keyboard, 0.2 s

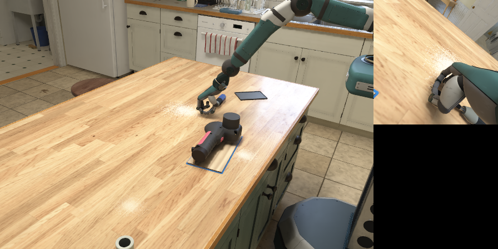R 118 642 1290, 11 97 -21, -88 19 44, 0, tips 19 39 106, 20 52 108, 7 45 63. Base. Camera 653, 2 47 88, 100 -4 0

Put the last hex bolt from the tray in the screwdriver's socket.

> d1 f1 k1 l5
